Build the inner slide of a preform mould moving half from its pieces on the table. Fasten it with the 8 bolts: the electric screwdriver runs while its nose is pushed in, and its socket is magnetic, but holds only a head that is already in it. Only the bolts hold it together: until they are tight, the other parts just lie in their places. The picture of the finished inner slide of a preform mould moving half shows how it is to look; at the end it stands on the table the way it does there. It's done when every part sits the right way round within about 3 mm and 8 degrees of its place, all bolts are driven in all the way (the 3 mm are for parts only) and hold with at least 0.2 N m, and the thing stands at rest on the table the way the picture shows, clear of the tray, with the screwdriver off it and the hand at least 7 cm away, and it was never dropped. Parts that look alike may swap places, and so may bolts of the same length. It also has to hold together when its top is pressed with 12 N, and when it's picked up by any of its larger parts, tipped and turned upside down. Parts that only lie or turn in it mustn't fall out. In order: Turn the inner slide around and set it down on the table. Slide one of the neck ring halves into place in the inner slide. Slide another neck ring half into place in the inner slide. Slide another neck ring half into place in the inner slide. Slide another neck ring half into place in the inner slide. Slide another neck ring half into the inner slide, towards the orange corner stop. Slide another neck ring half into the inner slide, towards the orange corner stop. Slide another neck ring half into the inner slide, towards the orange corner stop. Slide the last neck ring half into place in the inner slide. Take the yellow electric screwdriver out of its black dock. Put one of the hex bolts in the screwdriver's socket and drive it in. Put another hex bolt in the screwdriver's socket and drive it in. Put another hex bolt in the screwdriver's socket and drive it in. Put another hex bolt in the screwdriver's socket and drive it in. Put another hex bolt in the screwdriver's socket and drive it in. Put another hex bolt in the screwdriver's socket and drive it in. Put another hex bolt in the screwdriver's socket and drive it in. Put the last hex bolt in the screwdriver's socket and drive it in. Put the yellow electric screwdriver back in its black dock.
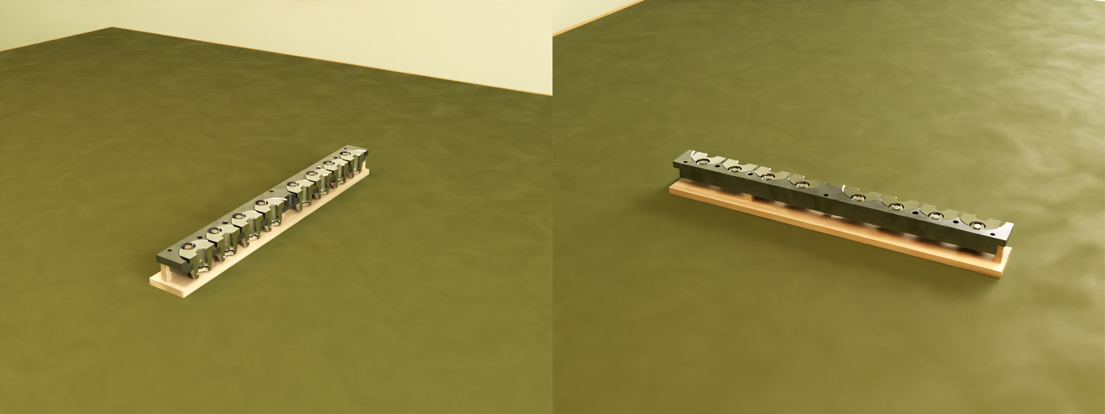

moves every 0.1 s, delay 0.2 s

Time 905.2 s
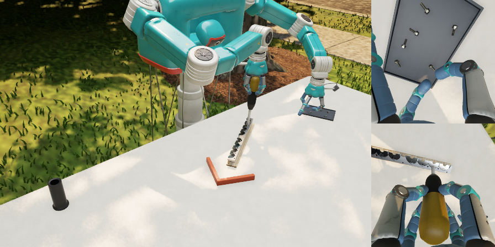C532 R566636530501600500582499558026t500481623i520500622m500521623r481500623e512592482 L642677566500600500567500426013t500513611i596500608m500487611r404500609e637603635

R498503501t499523487m494465476
Rt499523487m494465476
Rt499523487m494465476
Rt499523487m494465476
R498502501t499523487m494465476
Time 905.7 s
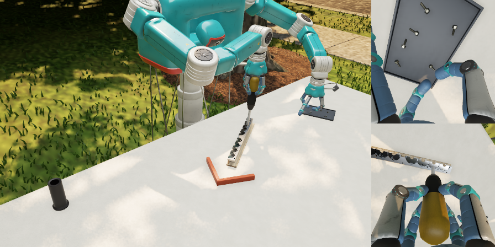C532 R566637531501600500582499558026t500481623i520500622m500521623r481500623e512593482 L642677566500600500567500426013t500513611i596500608m500487611r404500609e637603635

Rt499523487m494465476
R498503501t499523487m494465476
Rt499523487m494465476
Rt499523487m494465476
Rt499523487m494465476
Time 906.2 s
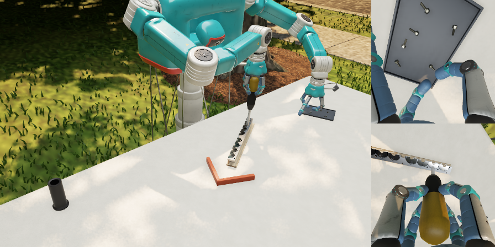C532 R566637531501600500582499558026t500481623i520500622m500521623r481500623e512593482 L642677566500600500567500426013t500513611i596500608m500487611r404500609e637603635

Rt499523487m494465476
Rt499523487m494465476
R499503501t499523487m494465476
Rt499523487m494465476
Rt499523487m494465476r534500476
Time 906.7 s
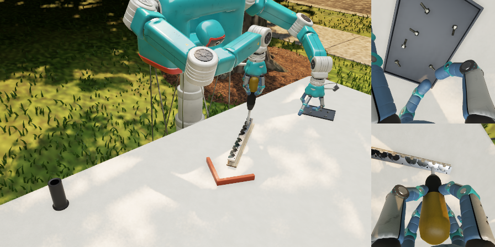C532 R566637531502600500582499558026t500481623i520500622m500521623r481500623e512593482 L642677566500600500567500426013t500513611i596500608m500487611r404500609e637603635

Rt499523487m494465476
Rt499523487m494465476
Rt499523487m494465476
R499503500t499523487m494465476
Rt499523487m494465476
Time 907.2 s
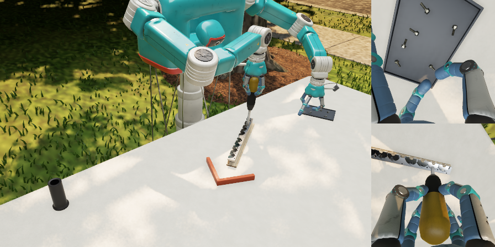C532 R566637531501600500582499558026t500481623i520500622m500521623r481500623e512593482 L642677566500600500567500426013t500513611i596500608m500487611r404500609e637603635

Rt499523487m494465476
Rt499523487m494465476
Rt499523487m494465476
Rt499523487m494465476
Rt499523487m494465476
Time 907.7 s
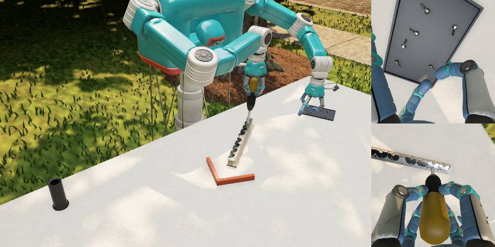C532 R566637531501600500582499558026t500481623i520500622m500521623r481500623e512593482 L642677566500600500567500426013t500513611i596500608m500487611r404500609e637603635

R499503500t499523487m494465476
Rt499523487m494465476
Rt499523487m494465476
Rt499523487m494465476
Rt499523487m494465476
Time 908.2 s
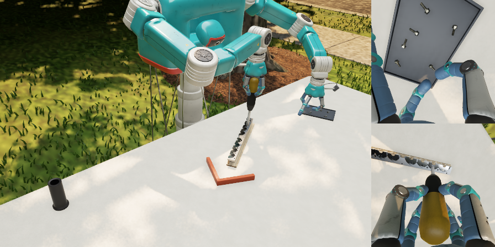C532 R566638531501600500582499558026t500481623i520500622m500521623r481500623e512593482 L642677566500600500567500426013t500513611i596500608m500487611r404500609e637603635

Rt499523487m494465476
R498503501t499523487m494465476
Rt499523487m494465476
Rt499523487m494465476
Rt499523487m494465476
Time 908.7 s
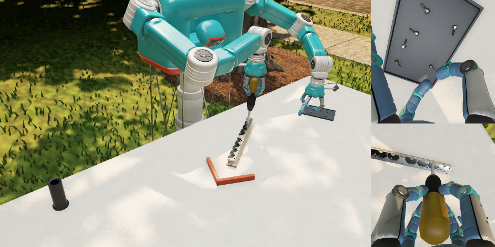C532 R566638531502600500582499558026t500481623i520500622m500521623r481500623e512593482 L642677566500600500567500426013t500513611i596500608m500487611r404500609e637603635

Rt499523487m494465476
Rt499523487m494465476
Rt499523487m494465476
Rt499523487m494465476
Rt499523487m494465476e498510504
Rt499523487m494465476
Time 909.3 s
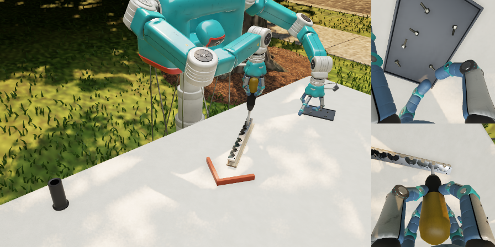C532 R566638531502600500582499558026t500481623i520500622m500521623r481500623e512593482 L642677566500600500567500426013t500513611i596500608m500487611r404500609e637603635

R499501500t499523487m494465476
R499499500t499523487m494465476e501494498
R499497500t499523487m494465476e502490496
R499497501500501500500t499523487m494465476e502490497
R499497501t499523487m494465476
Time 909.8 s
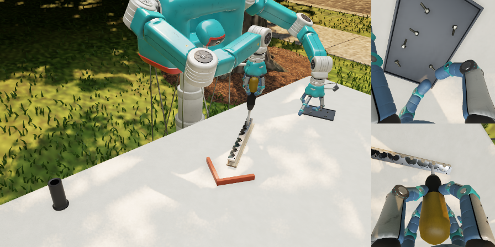C532 R566637531501600500582499557026t500481623i520500622m500521623r481500623e512593482 L642678566500600500567500426013t500513611i596500608m500487611r404500609e636603635

R499496501500500500500t499523487m494465476
R499495500500498500500t499523486m494465475
R500494500500497500500t499523486m494465475
R500493501500497500500t499524486m494465475
R499493501500498500500t499523486m494465475
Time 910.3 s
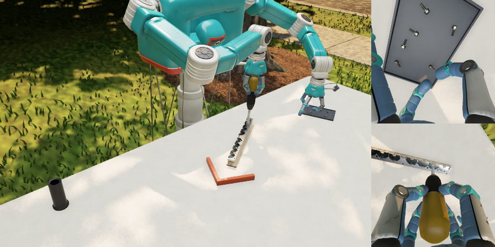C532 R565636531501600500581499559026t500481623i520500623m500521623r481500623e513591482 L642677566500600500567500426013t500513611i596500608m500487611r404500609e636602635

R499490501500498500500t499523486m494465475
R499486500500498500500t499523486m494465475
R499484501500500500500t499523486m494465475e502489498
R499484501500503500500t499523486m494465475e503485497
R499486501t499523486m494465475
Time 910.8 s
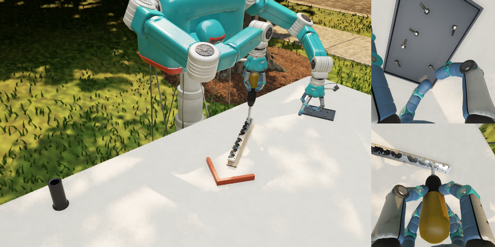C532 R565631531501600500579499561026t500481623i520500623m500521623r481500623e513588481 L642677566500600500567500426013t500513611i596500608m500487611r404500609e636602635

R499490500t499523486m494465475e502488497
Rt499523486m494465475
Rt499523486m494465475
R500497501t499523486m494465475
Rt499523486m494465475
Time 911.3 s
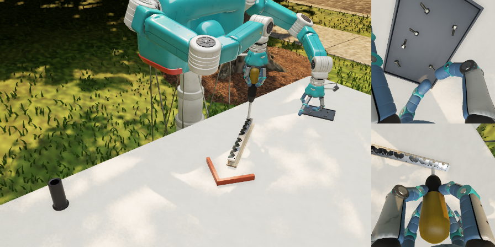C532 R565628531501600500580499559026t500481623i520500623m500521623r481500623e514583480 L642677566500600500567500426013t500513611i596500608m500487611r404500609e637603635

Rt499523486m494465475
Rt499523486m494465475
Rt499523486m494465475
Rt499523486m494465475
Rt499523486m494465475
Rt499523486m494465475
Rt499523486m494465475
Rt499523486m494465475
Rt499523486m494465475
Rt499523486m494465475
Rt499523486m494465475
Rt499523486m494465475
Rt499523486m494465475
Rt499523486m494465475
Rt499523486m494465475
Rt499523486m494465475
Rt499523486m494465475
Rt499523486m494465475
Rt499523486m494465475
Rt499523486m494465475
Rt499523486m494465475
Rt499524486m494465475
Rt499524486m494465475
Rt499523486m494465475
Rt499523487m494465476
Rt499523487m494465476
Rt499524487m494465476
Rt499524486m494465475
Rt499524486m494465475
Rt499524486m494465476
Rt499524486m494465476
Rt499524486m494465476
Rt499524486m494465476
Rt499524486m494465476
Rt499524486m494465476
Rt499524486m494465476
Rt499524486m494465476
Rt499524486m494465476
Rt499524486m494465476
Rt499524486m494465476
Rt499524486m494465476
Rt499524486m494465476r533500477
Rt499524486m494465476
Rt499524486m494465476
Rt499524486m494465476
Rt499524486m494465476
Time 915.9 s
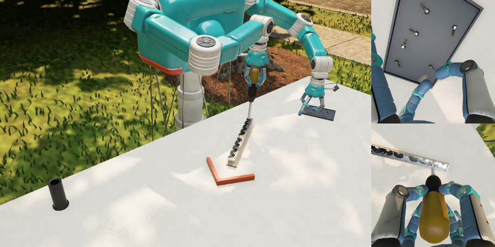C532 R565628531501600500581499559026t500481623i520500623m500521623r481500623e514583480 L642677566500600500567500426013t500513611i596500608m500487611r404500609e637603635

Rt499524486m494465476
Rt499524486m494465476
Rt499524486m494465476
Rt499524486m494465476
Rt499524486m494465476
Rt499524486m494465476
Rt499524486m494465476
Rt499524486m494465476
Rt499524486m494465476
Rt499524486m494465476
Rt499524486m494465476
Rt499524486m494465476
Rt499524486m494465476
Rt499524486m494465476 L499499501t500499499m500502499
Rt499524486m494465476 L499501501t500499500m500501500
Rt499524486m494465476 L499503501500501500500
Rt499524486m494465476 L499503500500502500500
Rt499524486m494465476 L499503500m500501500
Rt499524486m494465476 L499504501
Rt499524486m494465476 L499504501500501499500
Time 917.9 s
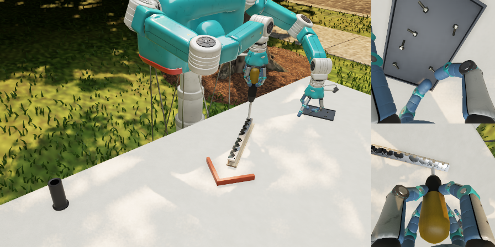C532 R565628531501600500581499559026t500481623i520500623m500521623r481500623e514583480 L642680566499600500566500425011t500512611i596500608m500488611r404500609e636604635

Rt499524486m494465476 L499503501
Rt499524486m494465476 L500502501499501500500
Rt499524486m494465476 L500503501
Rt499524486m494465476 L499503501500500500500m500499500
Rt499524486m494465476 L499502501
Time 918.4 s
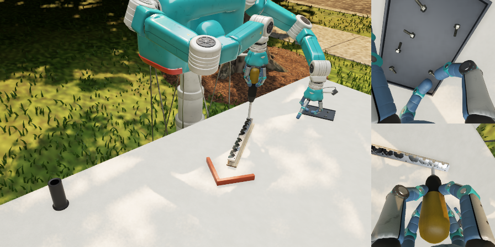C532 R565628531501600500581499559026t500481623i520500623m500521623r481500623e514583480 L642682566500600499565500424010t500512611i596500608m500489611r404500609e636605635

Rt499524486m494465476 L499501501
Rt499524486m494465476 L499501500
Rt499524486m494465476 L499501500
Rt499524486m494465476 L499498501m500500501
Rt499524486m494465476
Rt499524486m494465476
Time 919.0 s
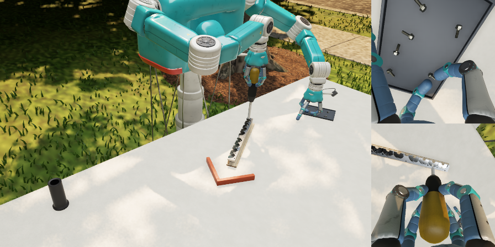C532 R565628531501600500581499559026t500481623i520500623m500521623r481500623e514583480 L642684566500600500565500424010t500511610i596500608m500488610r404500609e635606635

Rt499524486m494465476
Rt499524486m494465476
Rt499524486m494465476 L500499500
Rt499524486m494465476
Rt499524486m494465476 Lt500495500m500505500
Rt499524486m494465476
Rt499524486m494465476
Rt499524486m494465476 Lt500496500m500505500
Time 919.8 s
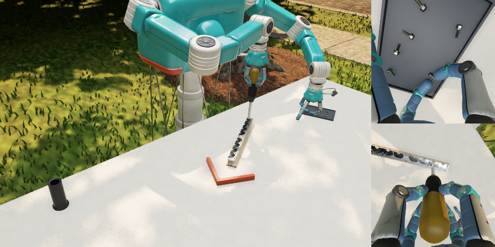C532 R565628531501600500581499559026t500481623i520500623m500521623r481500623e514583480 L642683566500600500565500424003t500508611i596500608m500491611r404500609e635606635

Rt499524486m494465476 Lm500503500
Rt499524486m494465476 Lt500499499i498500502m500503498r501500501
Rt499524486m494465476 Li496500504r504500503
Rt499524486m494465476 Li495500504r505500504
Rt499524486m494465476 Lt500498498i495500504m500503497r505500504
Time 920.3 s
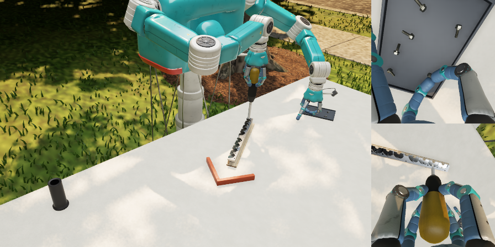C532 R565628531501600500581499559026t500481623i520500623m500521623r481500623e514583480 L642683566500600500565500424000t500506610i595500610m500494611r405500610e635606635

Rt499524486m494465476 Li496500503m500504497r505500504
Rt499524486m494465476 Lt500497498i495500504r505500504
Rt499524486m494465476 Li495500504r506500504
Rt499524486m494465476 L499497501i495500504
Rt499524486m494465476 L499492501r506500504
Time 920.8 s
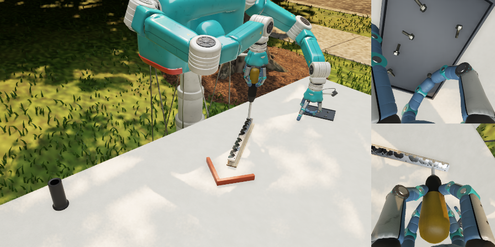C532 R565628531501600500581499559026t500481623i520500623m500521623r481500623e514583480 L642684566500600500565500424000t500506610i591500613m500494610r411500614e635606635

Rt499524486m494465476 L499487500r506500504
Rt499524485m494465476 L500486500m500505497r506500503
Rt499524485m494465476 L500489501r505500503
Rt499524486m494465476 L500493500r504500502
Rt499524486m494465476 Lr503500502
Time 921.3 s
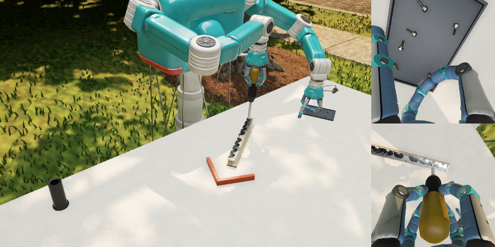C532 R565628531501600500581499559026t500481623i520500623m500521623r481500623e514583480 L642679566500600500565500424000t500506610i586500617m500495610r419500619e636603636

Rt499524486m494465476
Rt499524486m494465476
Rt499524486m494465476 Lr501500500
Rt499524486m494465476
Rt499524486m494465476
Rt499524486m494465476
Rt499524486m494465476
Rt499524486m494465476
Rt499524486m494465476
Rt499524486m494465476
Rt499524486m494465476
Rt499524486m494465476
Rt499524486m494465476
Rt499524486m494465476 L500496501
R499494500t499524486m494465476 L500489501
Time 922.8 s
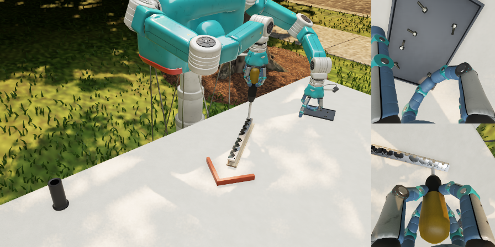C532 R565628531501600500581499559026t500481623i520500623m500521623r481500623e514583480 L642679566500600500565500424000t500506610i586500617m500495610r423500621e636603636

R499491500t499524486m494465476 L500481501
R499489501t499524486m494465476 L499472501
R499489501501501499500t499524486m494465476 L498466500500502500500
R497487501504504496500t499524486m494465476 L494468499498509501500
R495486500507506493500t499524486m494465476 L490474498496518502500
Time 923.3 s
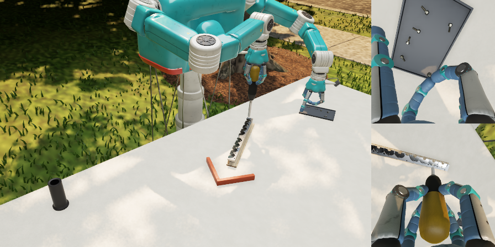C532 R565625531501600501581498559026t500481623i520500623m500521623r481500623e514581480 L642668566500600500564500423000t500506610i586500617m500495610r423500621e638598637

R494486501508507491500t499524486m494465476 L483483497494528503500
R494488501508507491500t499524486m494465476 L479490496491536503500
R493491501510508491500t499524486m494465476 L478495496489539502500
R493494500512509490500t499524486m494465476 L477497495488539501500
R492495500513510489500t499524486m494465476 L477498494488539500500
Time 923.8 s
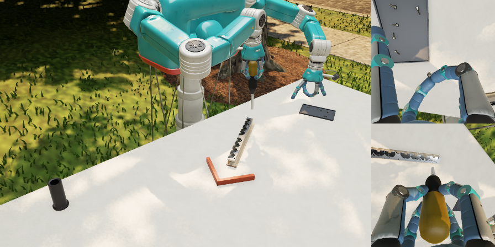C532 R563620531518597515586477546026t500481623i520500623m500521623r481500623e505585473 L633660564493599488516489402000t500506610i586500617m500495610r423500621e639594642

R492495500514510489500t499524486m494465476 L477498495487539499500
R492496501514509489500t499524486m494465476 L477498496486539497500
R493497501514509490500t499524486m494465476 L476498496485539496500
R493498500515509491500t499524486m494465476 L477498495484538495500
R493498500515508491500t499524486m494465476r533500478 L478499496483537493500
